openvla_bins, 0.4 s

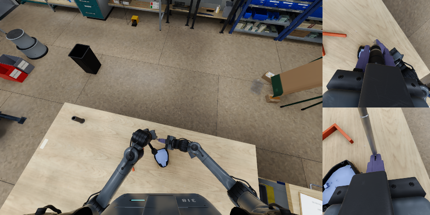R -6 262 859, -77 1 64, 25 -91 32, 2. L -62 190 710, 16 21 96, 91 -41 -6, 34. Base. Head 0 69. Camera 970, 0 -36 -93

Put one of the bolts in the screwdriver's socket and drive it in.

128 128 128 128 128 128 0 129 128 128 140 148 176 0 128 128 128 128 128
